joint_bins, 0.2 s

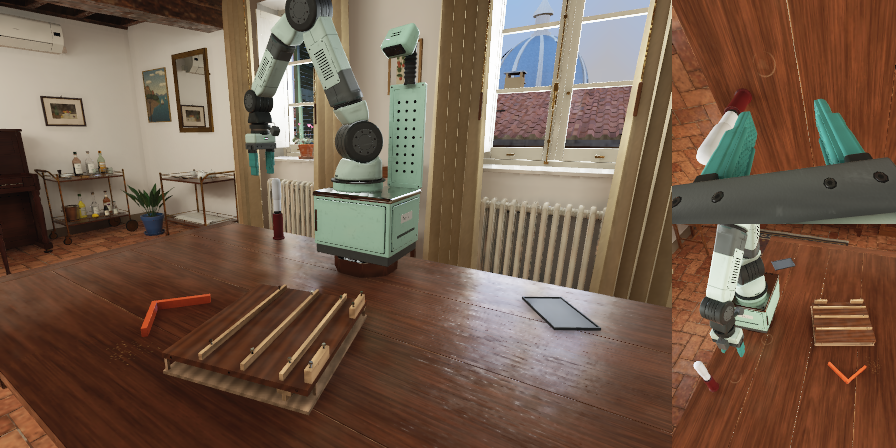R joints 40 17 -47 128 19 42 -9, 52 -377 281, 0 0 -100, 100 -2 0, 60. Camera 928 534 406, -80 -55 -24, -57 82 -1

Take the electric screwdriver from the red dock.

162 136 136 114 132 136 78 161
